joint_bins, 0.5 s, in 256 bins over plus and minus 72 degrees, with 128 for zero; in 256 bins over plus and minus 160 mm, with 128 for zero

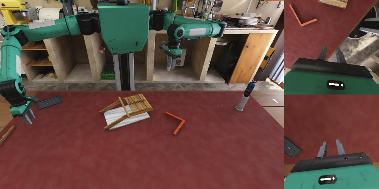R joints 66 81 -89 90 -94 67 -74, 486 -605 95, -1 1 -100, 99 -11 -1, 32. L joints 83 60 -81 136 -90 94 -4, 401 232 279, 0 -1 -100, -98 -18 0, 32. Torso joints 684. Base. Camera 1194 -165 700, -77 21 -60, 25 97 1

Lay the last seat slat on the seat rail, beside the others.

124 124 131 92 141 127 99 73 128 128 128 128 128 128 128 73 127 128 128 128
